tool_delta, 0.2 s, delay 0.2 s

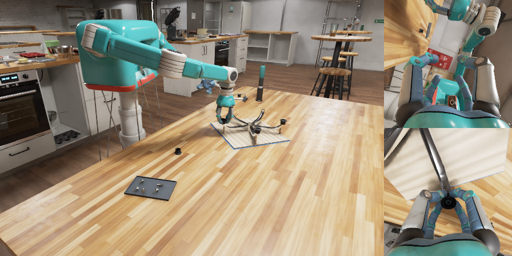R 152 437 1061, -1 100 -1, -74 -1 -67, 20, tips 0 -12 123, 13 0 123, 0 21 123, -19 0 123. L 71 322 1264, -23 0 -97, 90 -37 -21, 50, tips 0 32 123, 32 0 123, 0 -31 123, -32 0 123. Base. Camera 512, 0 41 91, 100 0 0

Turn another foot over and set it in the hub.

R500498501500500500528t500481500i518500499m500517499r485500500 L500500500500500500499t500500500i500500500m500500500r500500500 B500500500
